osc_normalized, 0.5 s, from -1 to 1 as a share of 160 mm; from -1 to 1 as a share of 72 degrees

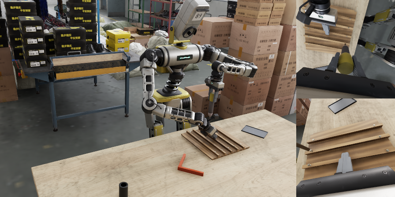R 400 68 37, -1 70 -71, 100 2 0, 0. L 283 114 230, 0 -4 -100, -100 2 0, 36. Base. Camera 1486 -1018 897, -80 45 -39, 47 88 5

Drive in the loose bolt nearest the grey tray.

[0.000, 0.000, 0.000, 0.000, 0.000, 0.000, 1.00, 0.000, 0.001, -0.050, 0.000, 0.000, 0.000, 1.00, 0.000, 0.000, 0.000]
